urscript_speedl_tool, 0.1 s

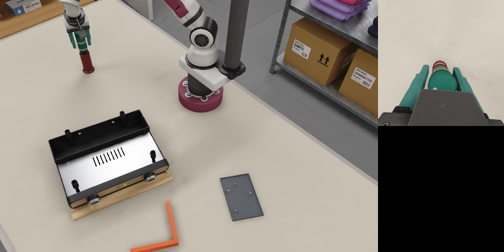R -404 842 1134, -11 95 29, 93 0 37, 46. Camera 970, 1 76 65, 100 -1 0

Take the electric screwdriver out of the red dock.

speedl(in_tool([0.000, 0.000, 0.000, 0.00, 0.00, 0.00]), a=5)
rq_move(110)
